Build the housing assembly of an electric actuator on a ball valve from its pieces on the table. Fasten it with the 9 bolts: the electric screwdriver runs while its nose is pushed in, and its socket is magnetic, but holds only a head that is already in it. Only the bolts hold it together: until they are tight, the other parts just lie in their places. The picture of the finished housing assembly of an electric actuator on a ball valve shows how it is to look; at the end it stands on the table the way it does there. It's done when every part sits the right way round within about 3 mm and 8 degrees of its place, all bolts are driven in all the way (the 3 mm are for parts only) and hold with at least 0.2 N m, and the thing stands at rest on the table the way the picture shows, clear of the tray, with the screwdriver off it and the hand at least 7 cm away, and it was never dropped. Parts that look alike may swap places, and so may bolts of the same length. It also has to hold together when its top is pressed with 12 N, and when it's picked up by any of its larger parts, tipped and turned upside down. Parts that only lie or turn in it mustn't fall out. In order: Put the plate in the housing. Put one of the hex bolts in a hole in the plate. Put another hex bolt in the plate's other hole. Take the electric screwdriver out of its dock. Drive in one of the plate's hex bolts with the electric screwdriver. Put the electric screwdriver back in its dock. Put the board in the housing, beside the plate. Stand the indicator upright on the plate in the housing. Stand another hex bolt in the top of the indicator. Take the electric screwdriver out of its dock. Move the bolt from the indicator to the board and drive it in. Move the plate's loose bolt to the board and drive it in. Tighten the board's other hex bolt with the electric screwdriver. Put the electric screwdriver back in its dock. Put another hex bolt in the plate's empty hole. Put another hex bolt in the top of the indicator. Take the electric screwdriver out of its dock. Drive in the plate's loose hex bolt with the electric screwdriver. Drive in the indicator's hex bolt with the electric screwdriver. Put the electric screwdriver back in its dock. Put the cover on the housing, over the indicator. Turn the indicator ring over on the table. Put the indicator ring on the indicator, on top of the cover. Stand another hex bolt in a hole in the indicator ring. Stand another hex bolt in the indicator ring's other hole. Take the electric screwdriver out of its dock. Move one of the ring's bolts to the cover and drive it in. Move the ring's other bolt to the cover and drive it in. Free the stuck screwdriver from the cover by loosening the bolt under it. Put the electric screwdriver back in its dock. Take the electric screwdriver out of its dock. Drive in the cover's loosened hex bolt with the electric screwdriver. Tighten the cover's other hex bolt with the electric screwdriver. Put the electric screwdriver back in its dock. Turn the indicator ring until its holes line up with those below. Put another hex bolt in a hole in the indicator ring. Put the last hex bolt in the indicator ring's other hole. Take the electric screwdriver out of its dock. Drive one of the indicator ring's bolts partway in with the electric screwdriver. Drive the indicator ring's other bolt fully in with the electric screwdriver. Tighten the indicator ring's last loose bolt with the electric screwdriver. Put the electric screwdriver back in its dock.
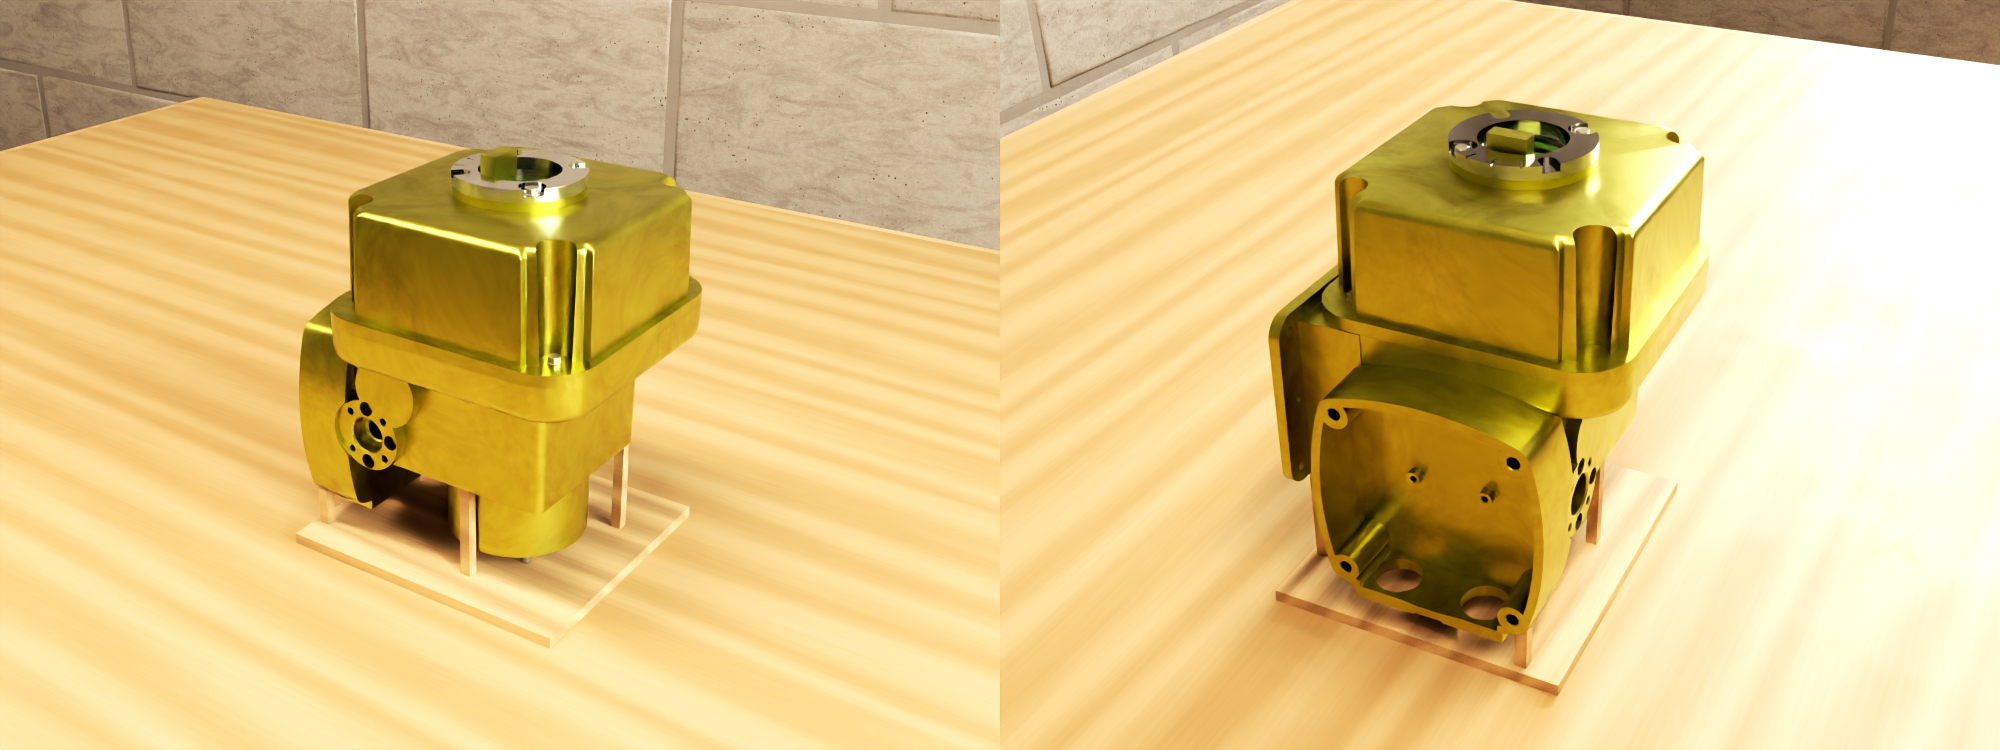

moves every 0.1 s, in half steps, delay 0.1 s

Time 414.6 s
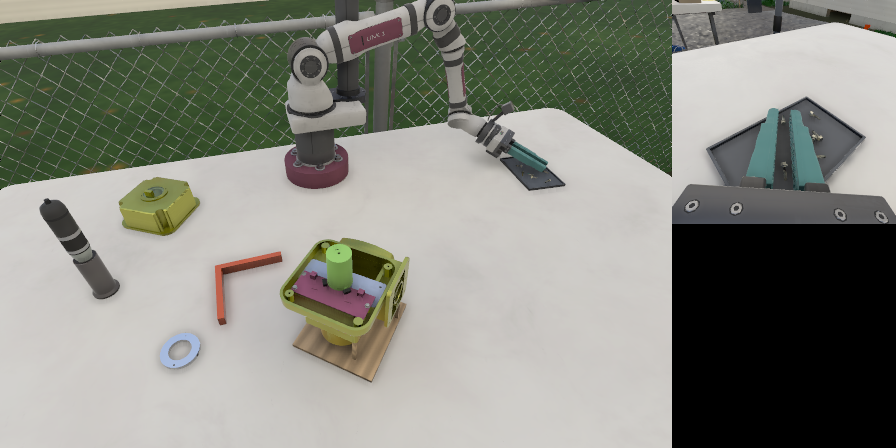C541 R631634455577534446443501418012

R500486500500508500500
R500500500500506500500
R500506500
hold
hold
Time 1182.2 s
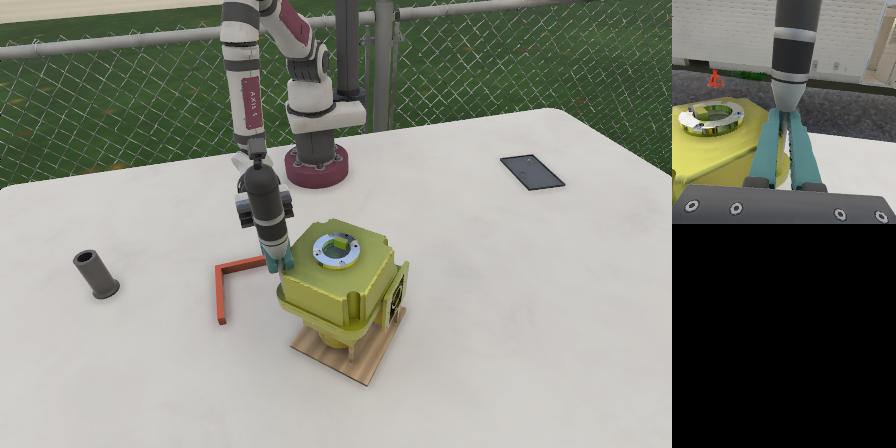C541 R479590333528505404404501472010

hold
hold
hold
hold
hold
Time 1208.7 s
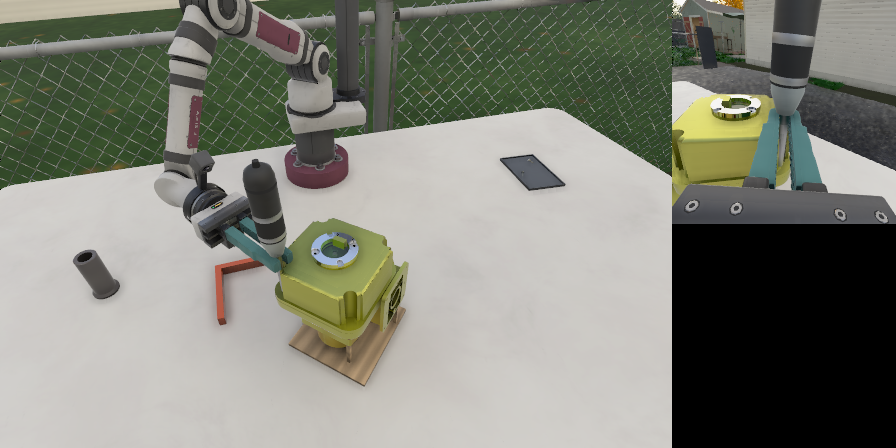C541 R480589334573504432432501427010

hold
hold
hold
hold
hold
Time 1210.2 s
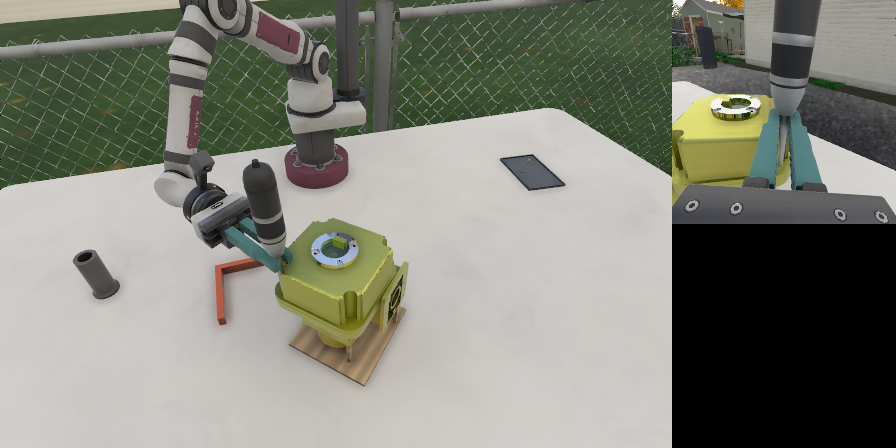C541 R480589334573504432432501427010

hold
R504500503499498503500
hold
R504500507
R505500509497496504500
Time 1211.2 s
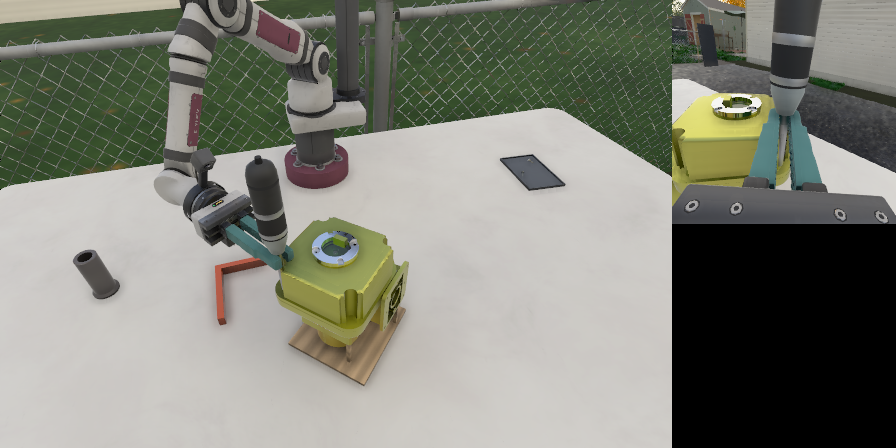C541 R480588335574505432432500426010

hold
hold
hold
hold
hold
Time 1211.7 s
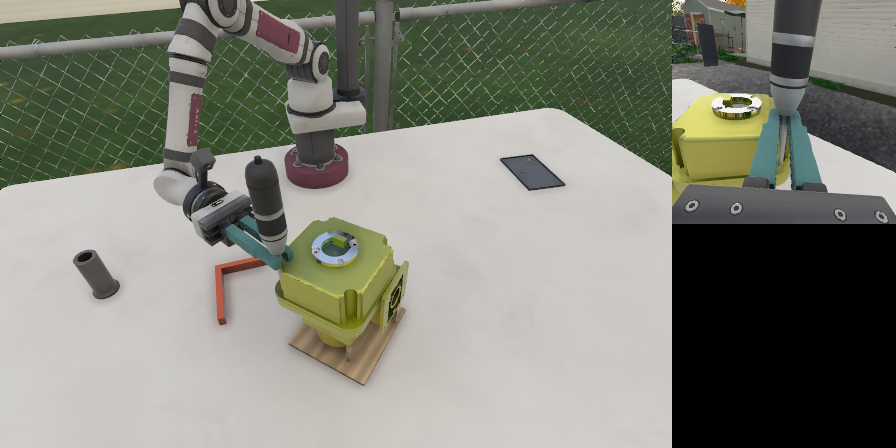C541 R480589335574505433433500426010

hold
hold
hold
hold
hold
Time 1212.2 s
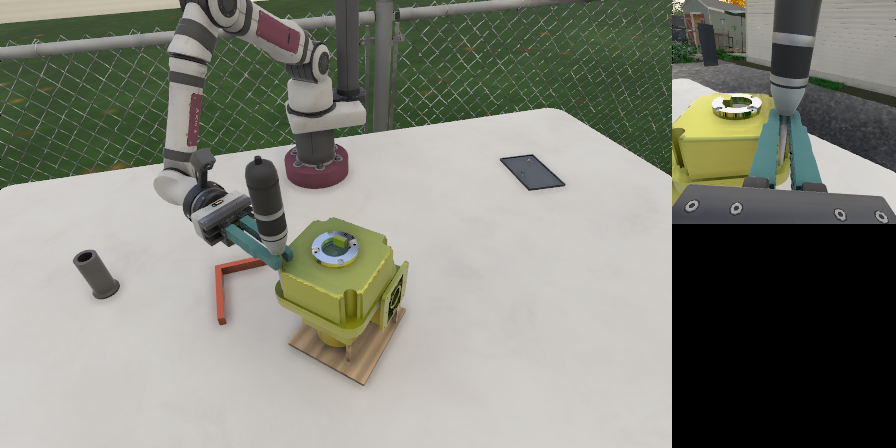C541 R480589335574505433433499426010

hold
hold
hold
hold
hold
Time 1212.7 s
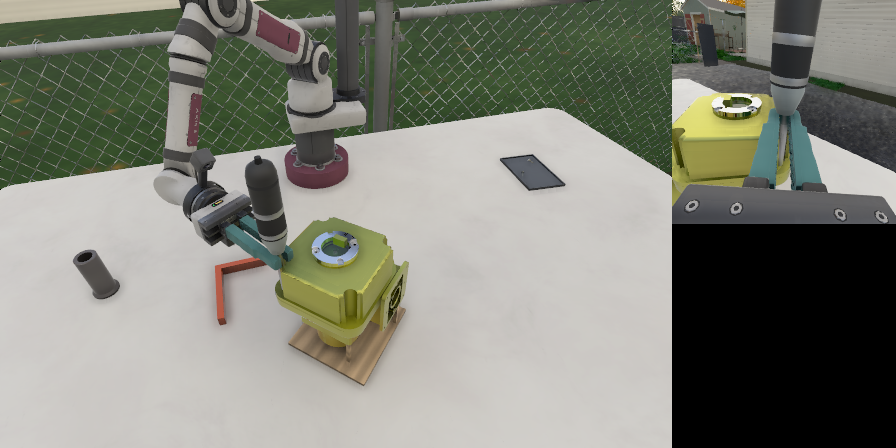C541 R480589335574505433432500426009

hold
hold
hold
hold
hold
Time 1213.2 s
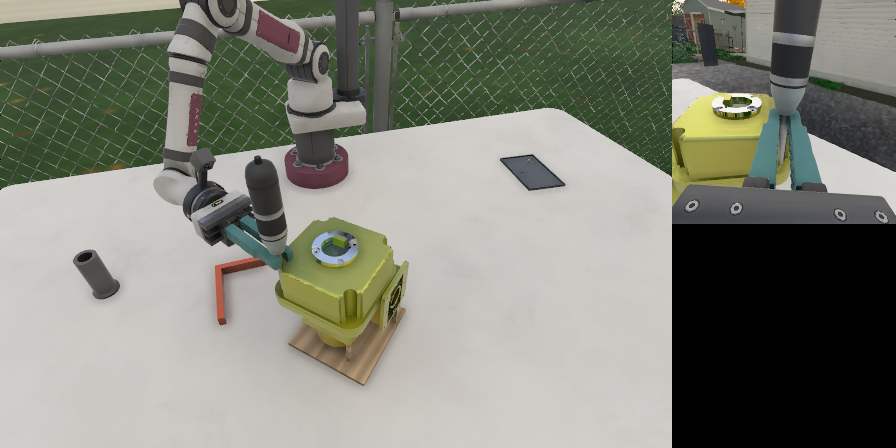C541 R480589335574505433432500426009

hold
hold
hold
hold
hold
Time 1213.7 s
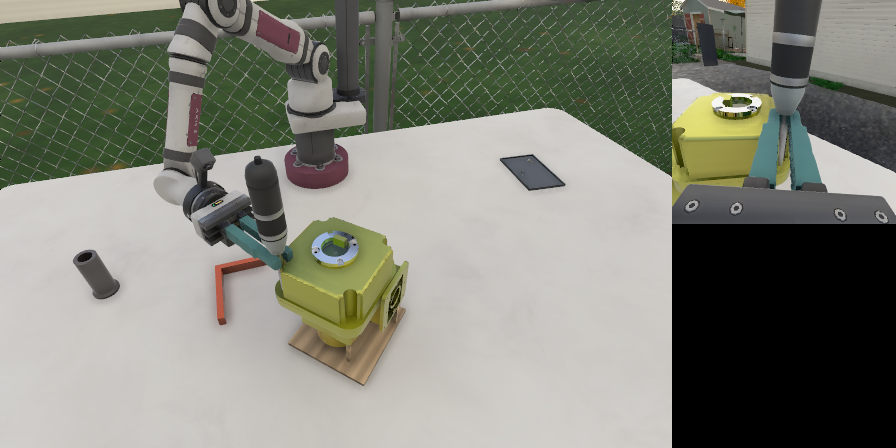C541 R480589335574505432432499426009

hold
hold
hold
hold
hold
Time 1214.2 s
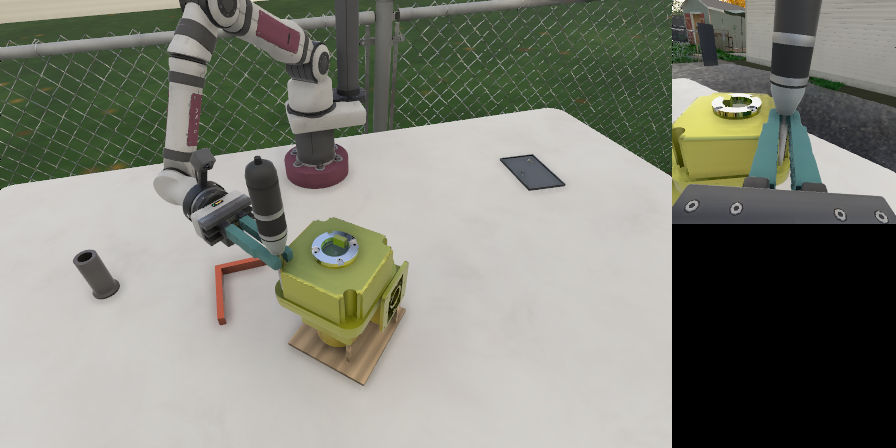C541 R480589335574505432432499426009

hold
hold
hold
hold
hold
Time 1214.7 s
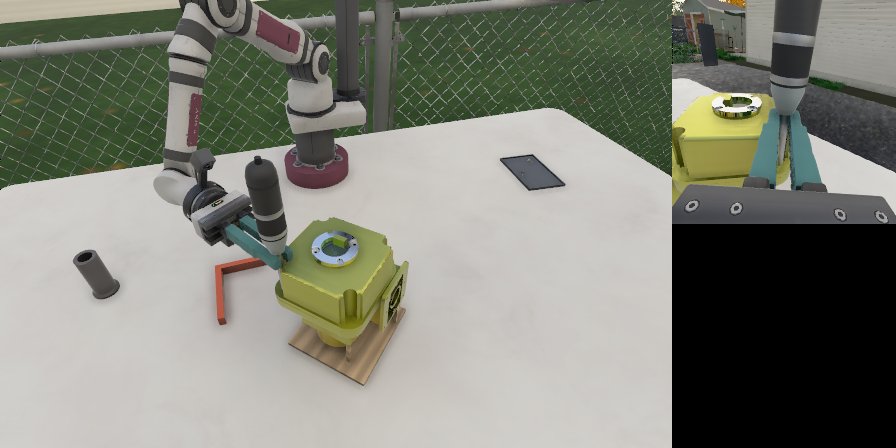C541 R480589335574505432432499426009

hold
hold
hold
hold
hold
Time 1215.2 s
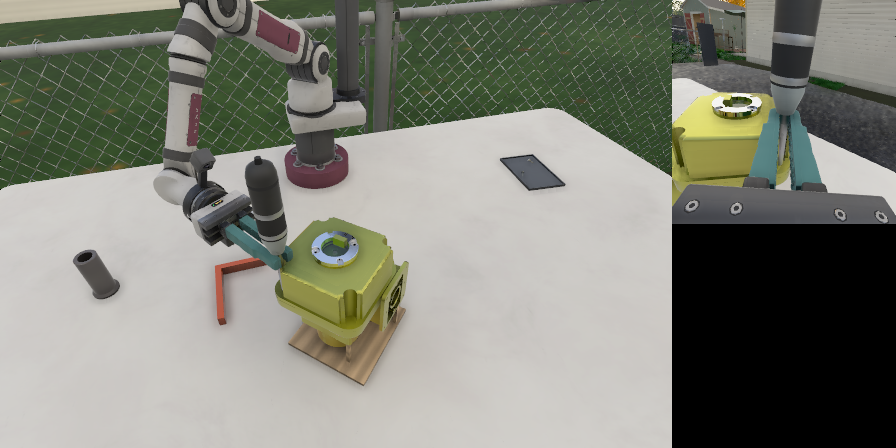C541 R480589335574505432432499426009

hold
hold
hold
hold
hold
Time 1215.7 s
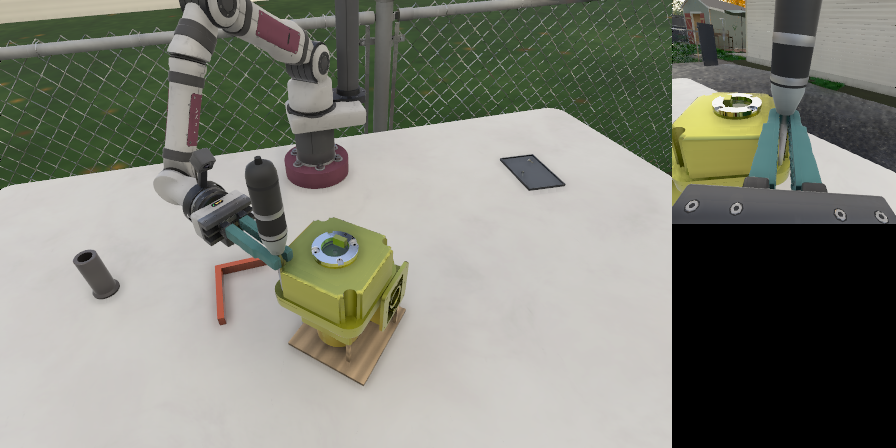C541 R480589335574505432432499426009

hold
hold
hold
hold
hold
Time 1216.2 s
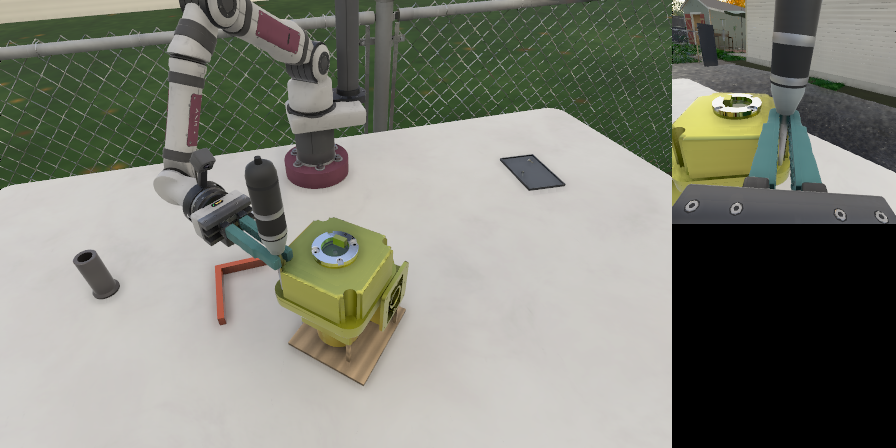C541 R480589335574505432432499426009

hold
R505502504
R505502502
R504502500
R504500500
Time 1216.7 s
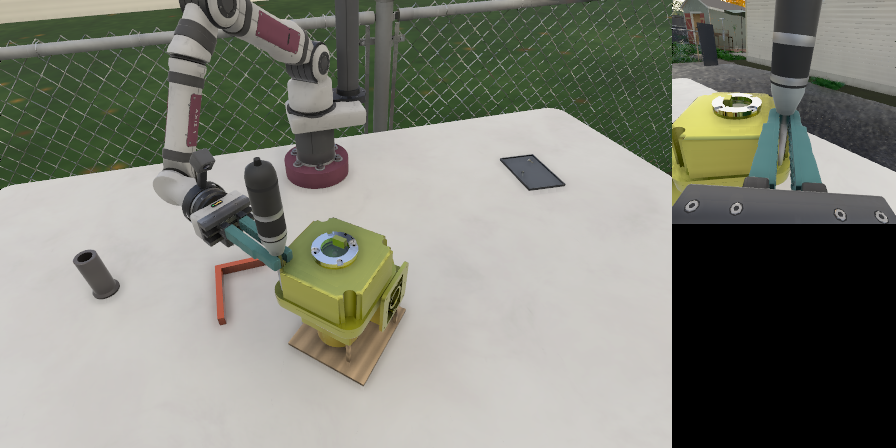C541 R480589335574505433433500426009

R504500500
R505500497
hold
hold
hold
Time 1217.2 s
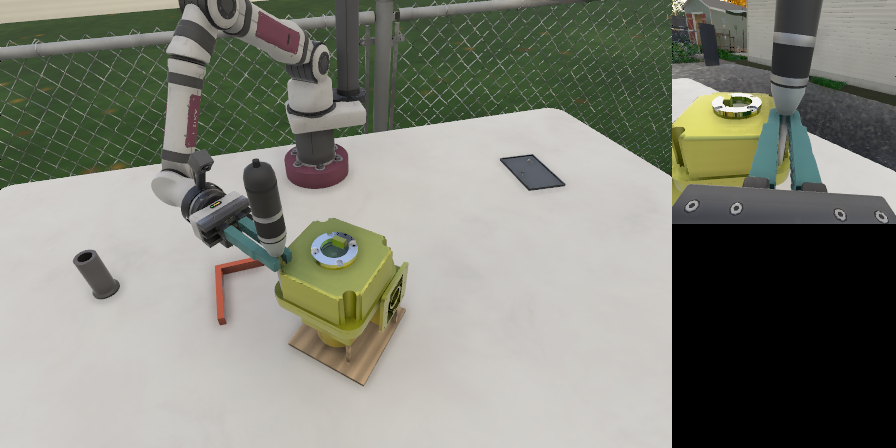C541 R480589335574505433433500426009

hold
hold
hold
hold
hold
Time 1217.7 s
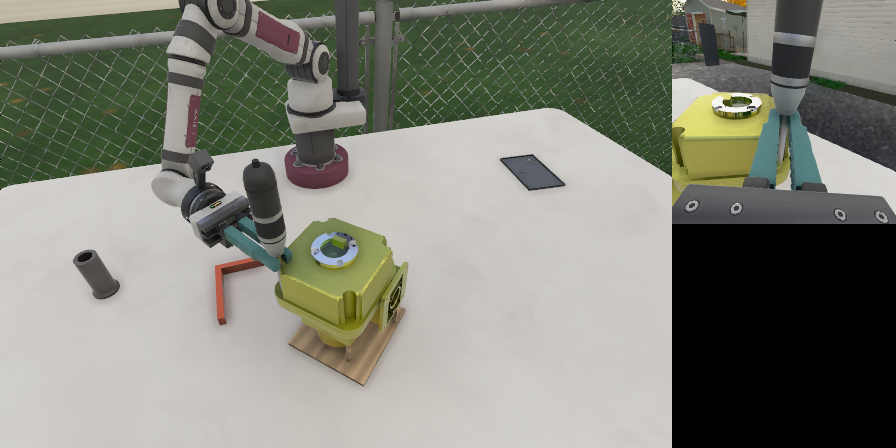C541 R480589335574505433433500426009

hold
hold
hold
hold
hold
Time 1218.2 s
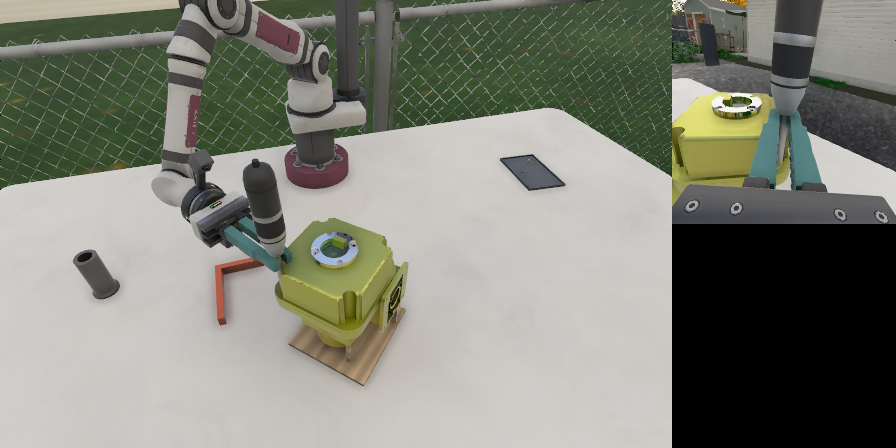C541 R480589335574505433433500426009

R504500500
hold
R504500503
R503502505
hold
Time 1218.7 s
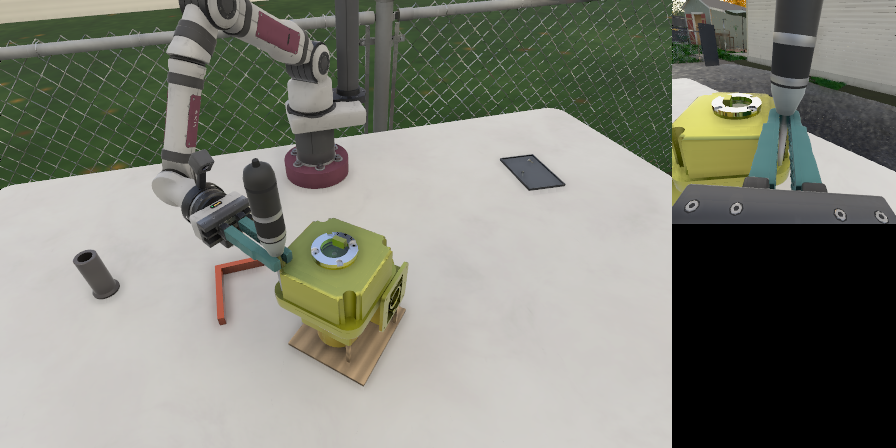C541 R480589335574505433433500426009

R502502508
hold
hold
hold
hold
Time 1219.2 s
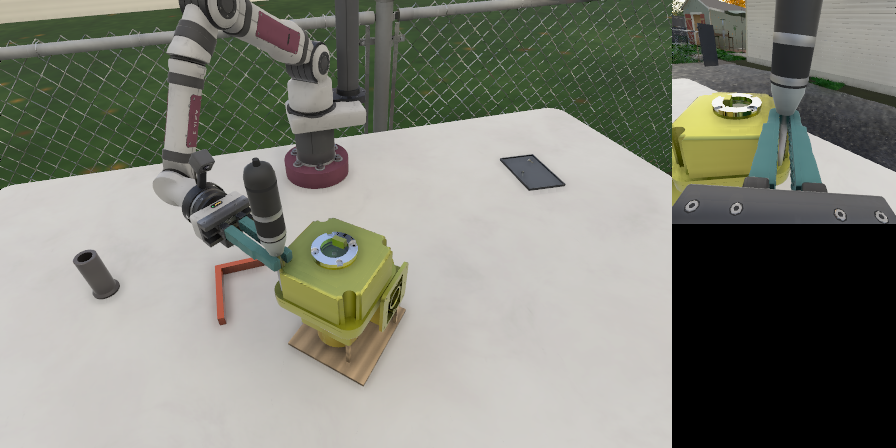C541 R480589335574505433433500426009

hold
hold
hold
hold
hold
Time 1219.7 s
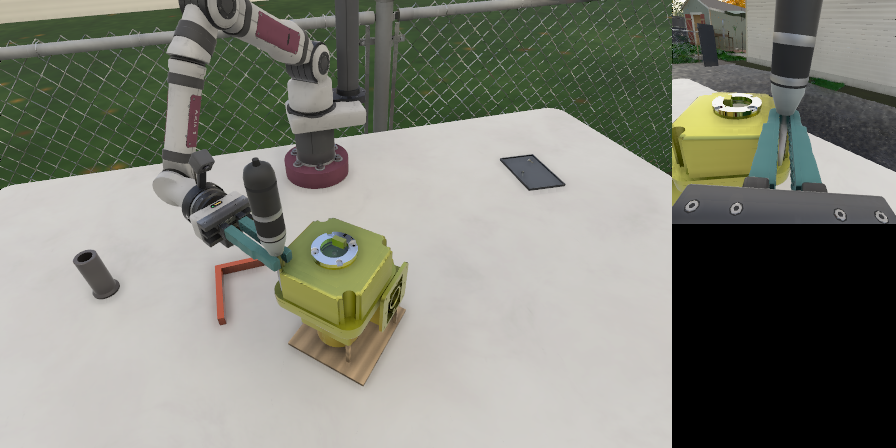C541 R480589335574505433433500426009

hold
hold
R504502507
hold
hold
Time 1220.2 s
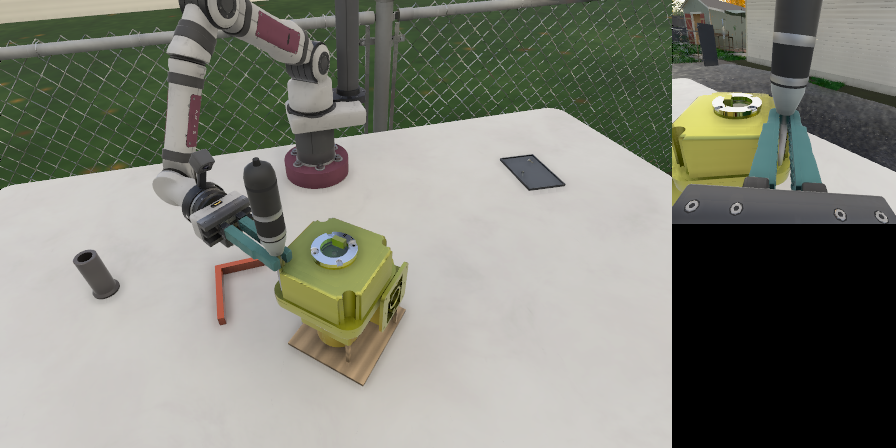C541 R480589335574505433432500426009

R502502508
R503502510
R500502513
R499504514
hold
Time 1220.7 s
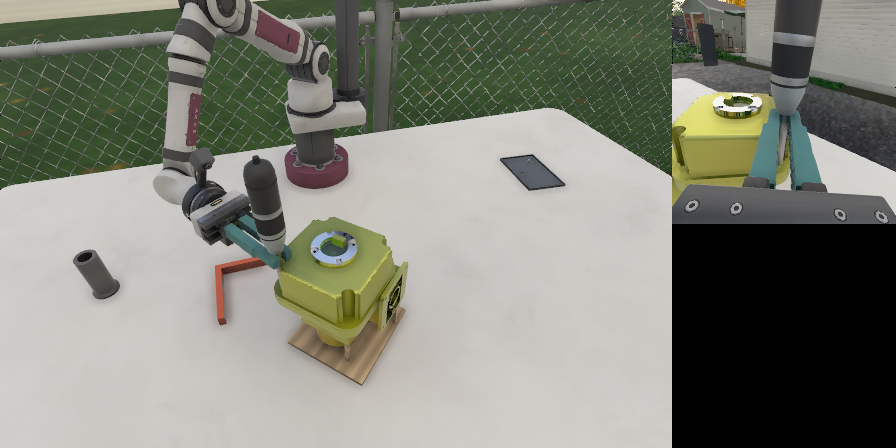C541 R479589336574505432432500426009

R504502507
hold
hold
hold
hold
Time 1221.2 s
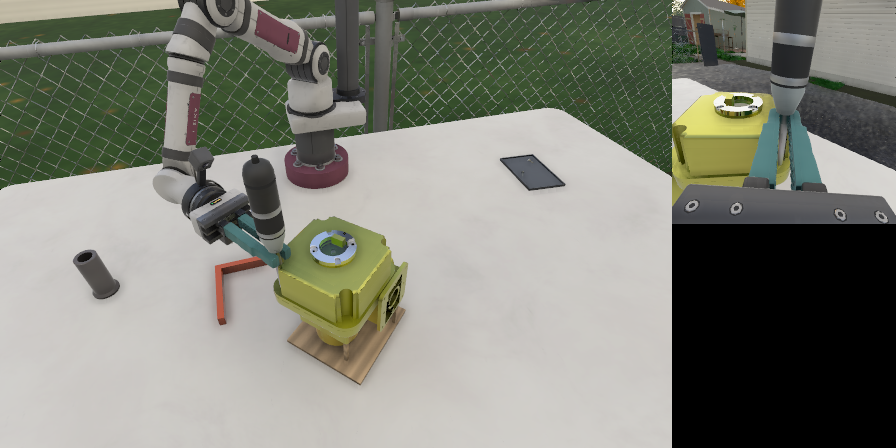C541 R479589336574505432432500426009

hold
hold
hold
hold
hold
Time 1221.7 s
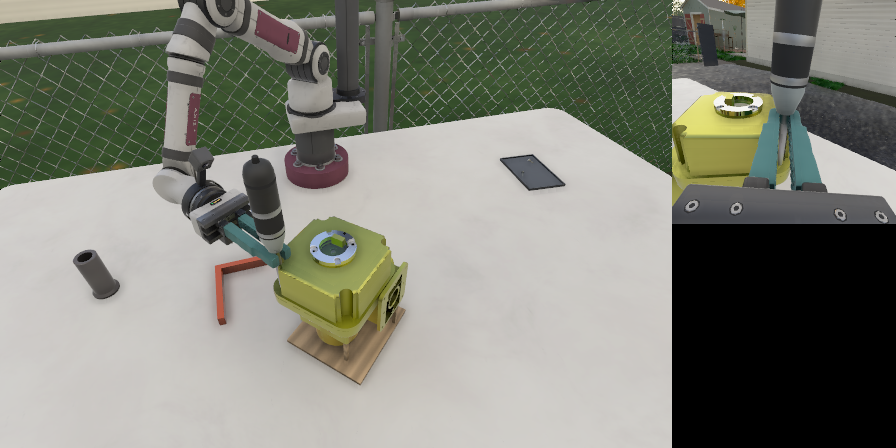C541 R479589336574505432432500426009

hold
R504502507
hold
hold
hold
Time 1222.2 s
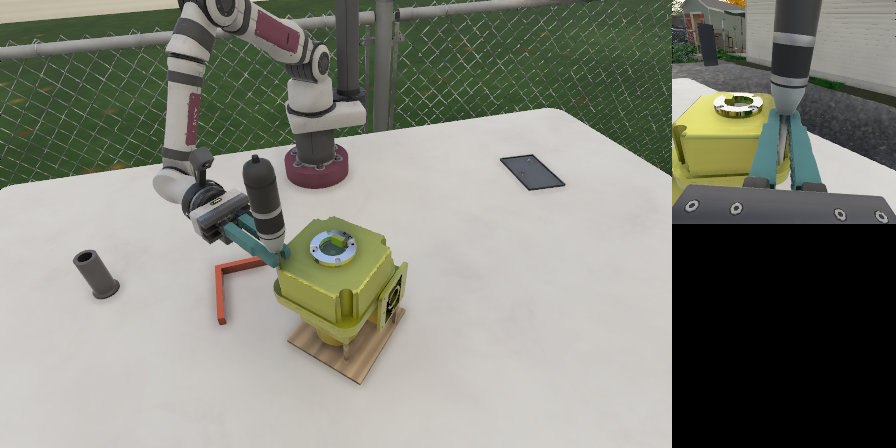C541 R479589336574505432432500426009

hold
hold
hold
hold
hold
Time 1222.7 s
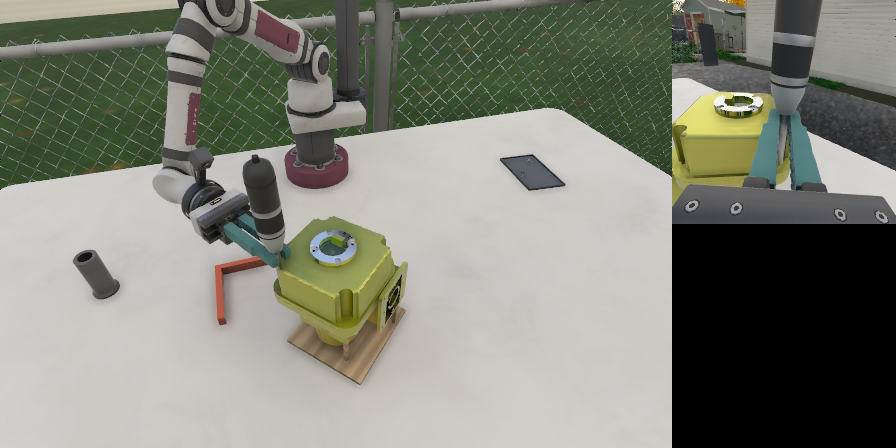C541 R479589336574505432432500426009

hold
hold
hold
hold
hold
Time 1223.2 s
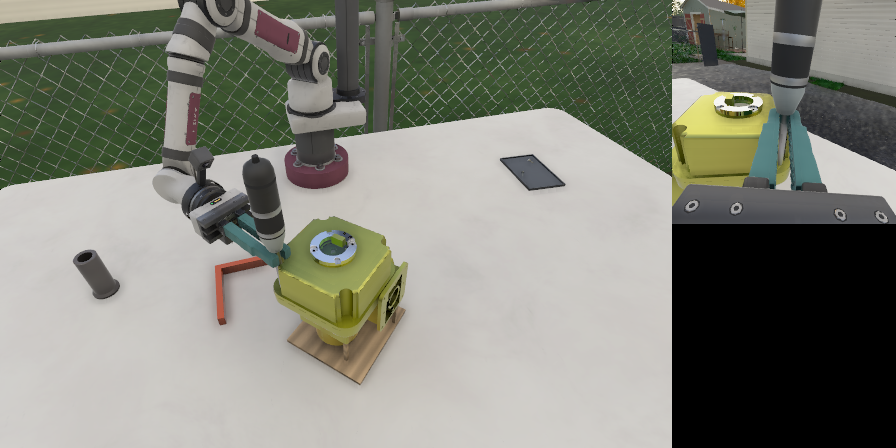C541 R479589336574505432432500426009

hold
hold
hold
hold
hold
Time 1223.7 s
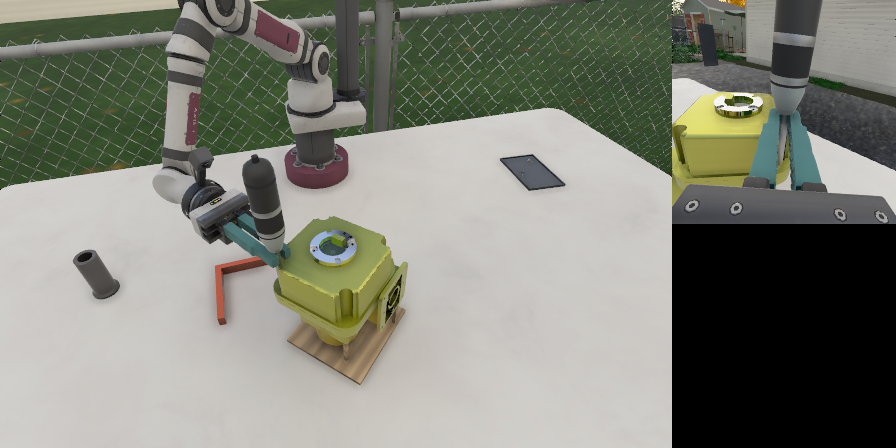C541 R479589336574505432432500426009

hold
hold
hold
hold
hold
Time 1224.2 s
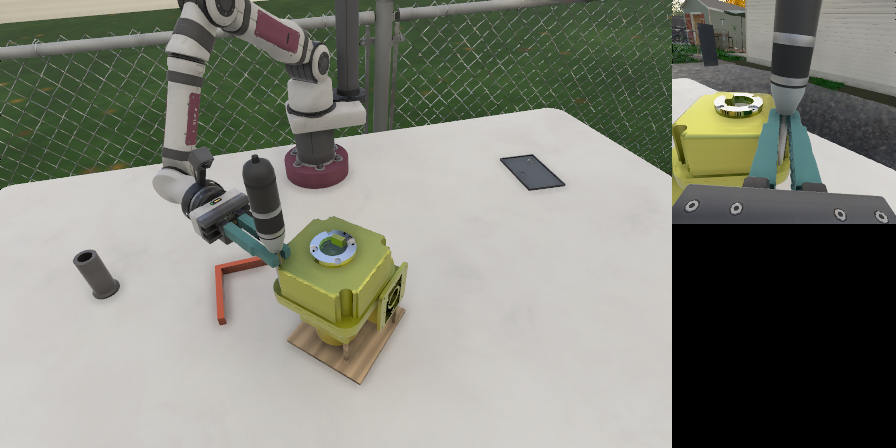C541 R479589336574505432432500426009

hold
hold
hold
hold
hold
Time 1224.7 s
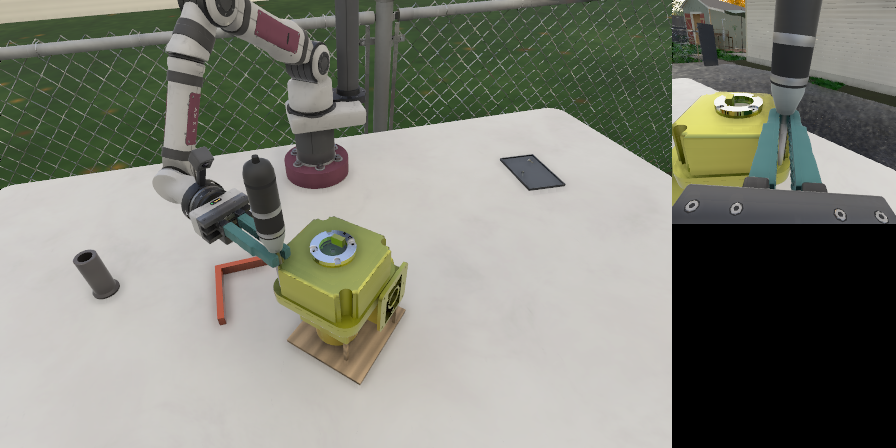C541 R479589336574505432432500426009

hold
hold
hold
hold
hold
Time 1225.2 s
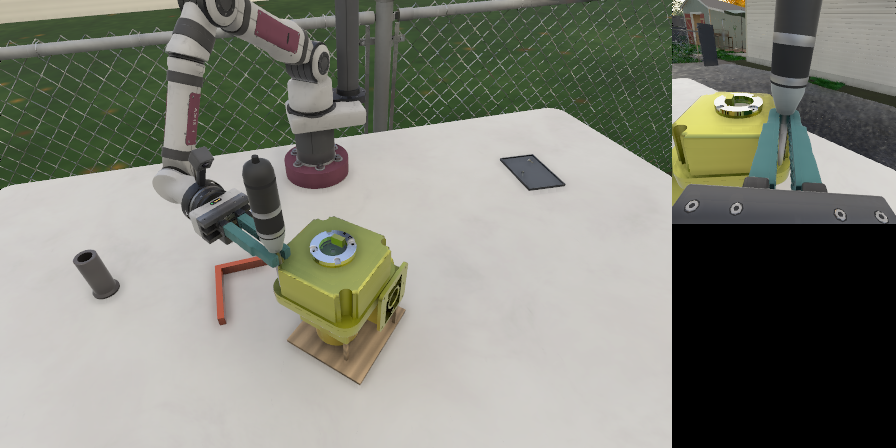C541 R479589336574505432432500426009

hold
hold
hold
hold
hold
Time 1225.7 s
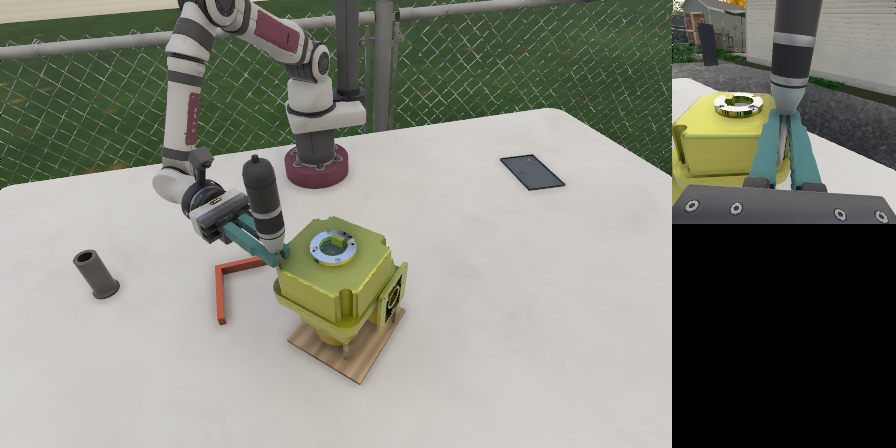C541 R479589336574505432432500426009

hold
hold
hold
R504502507
hold
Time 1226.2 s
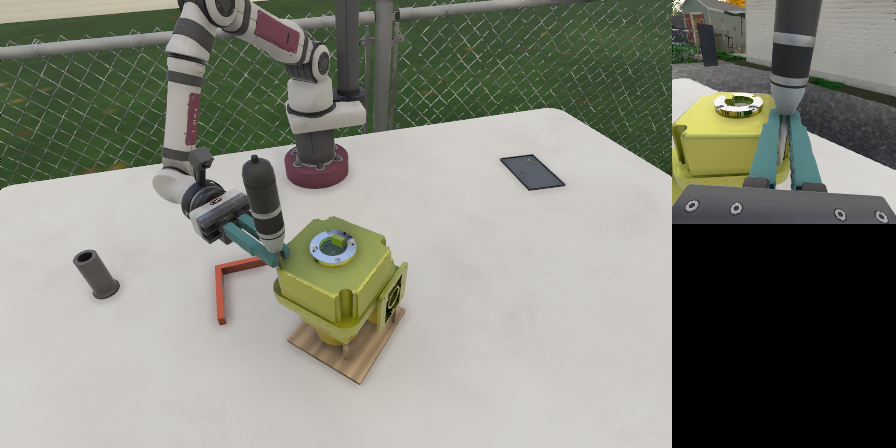C541 R479589337574505432432500426009

R501502511
R500504513
R500504516501494502500
R498504517
R500504513
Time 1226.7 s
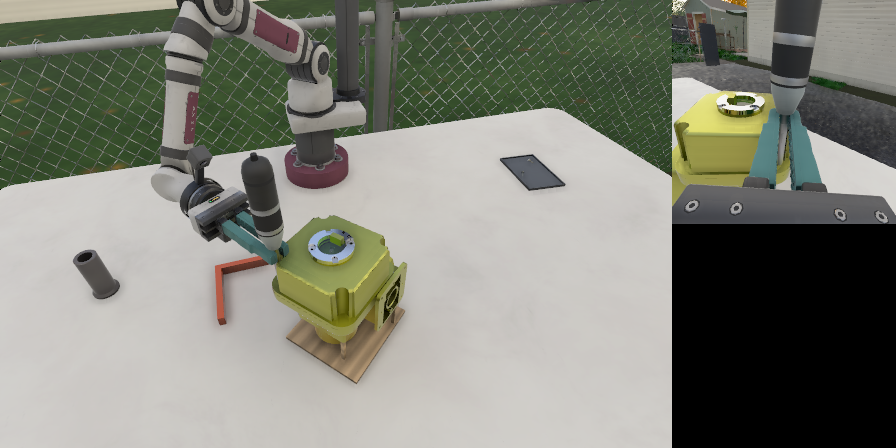C541 R478589338575505434433500425009

R501504511
R501504511
hold
hold
hold
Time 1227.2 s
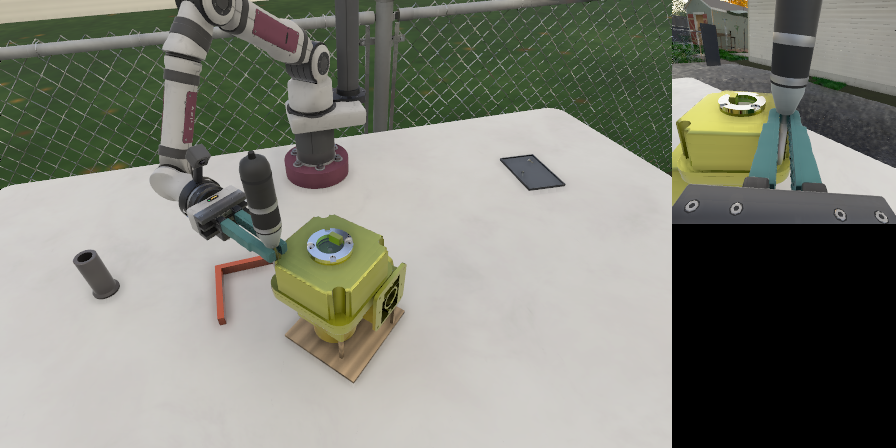C541 R478589339574505433433500425009

hold
hold
hold
hold
hold
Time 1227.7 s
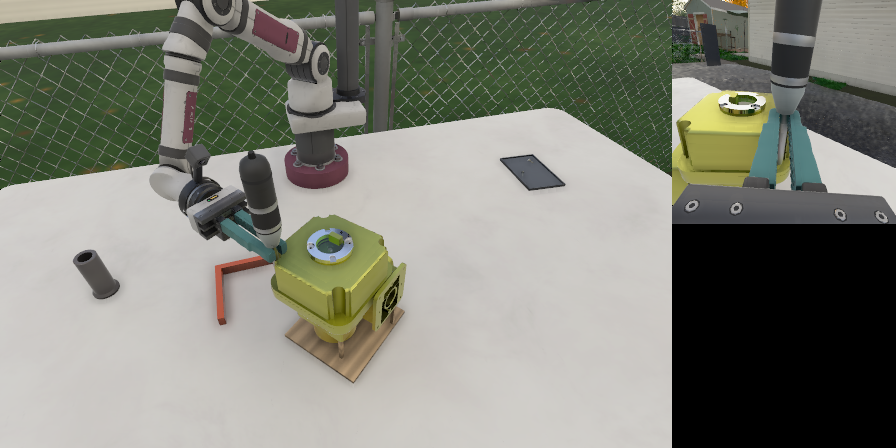C541 R478589339574505433433500425009

hold
hold
hold
hold
hold
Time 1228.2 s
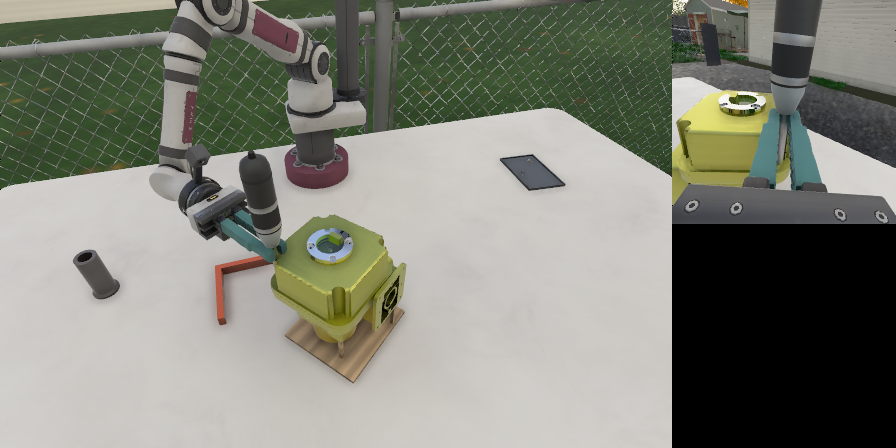C541 R478589339574505433433500425009

hold
R505504509498496501500
R503502510
R502504512501496502500
R501504515501496502500
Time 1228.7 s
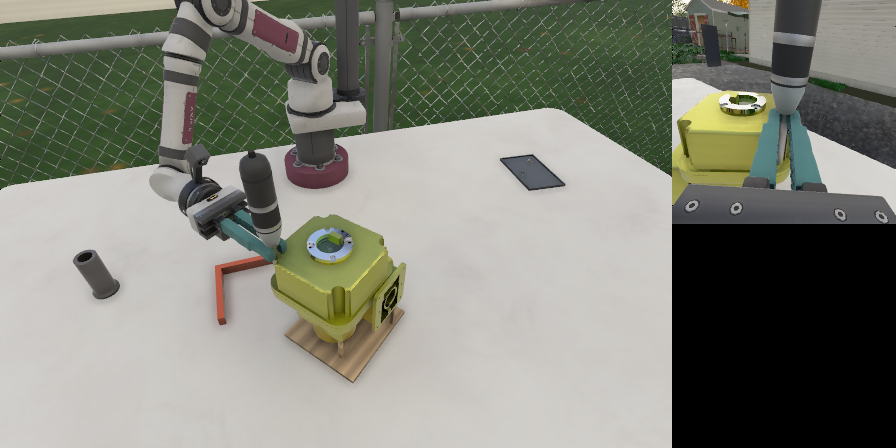C541 R477589339575505434434499425009

R501504518
R501502515500494500500
R501504515
R503502510
hold
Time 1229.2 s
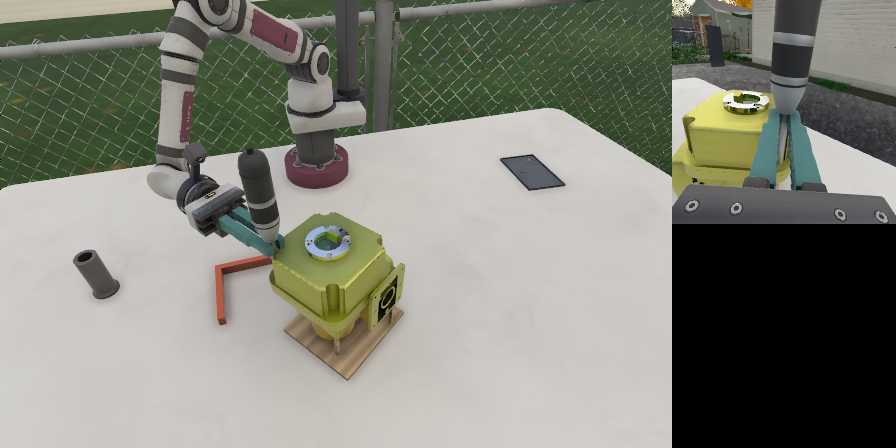C541 R477589342576504435435500424009

R502504508
hold
hold
hold
hold
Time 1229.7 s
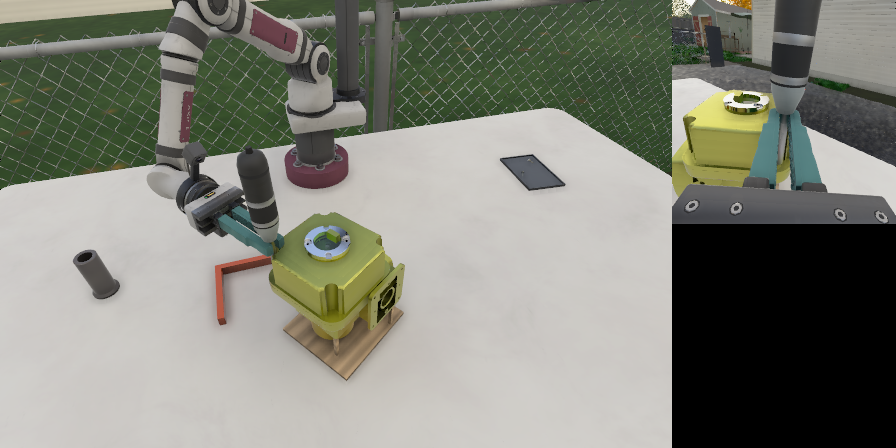C541 R477589342576504435435500424009

hold
hold
hold
hold
hold
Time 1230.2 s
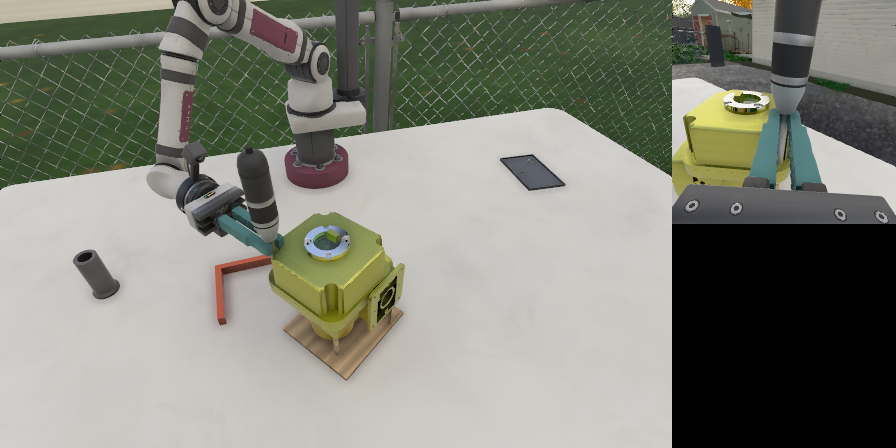C541 R476589342576504435435500424009

hold
hold
R505502509499496503500
R503502510
R502502512
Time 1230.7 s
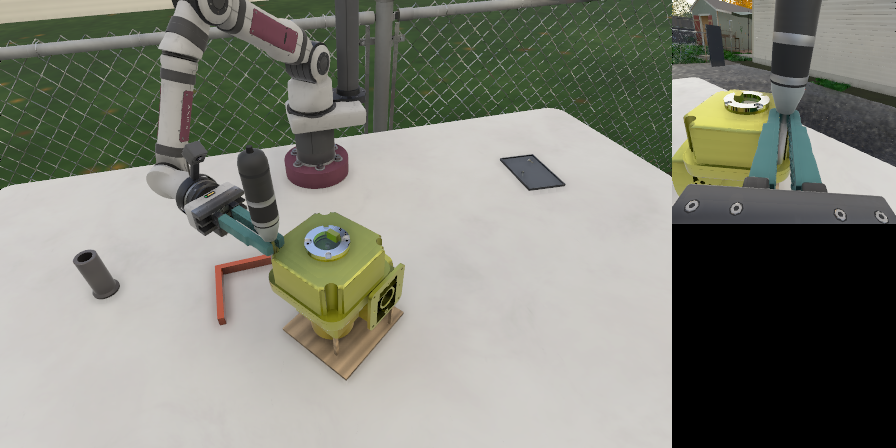C541 R476589342576505435435499424009

R501502515
R502504517
R501502515500494500500
R500504513
R501502511
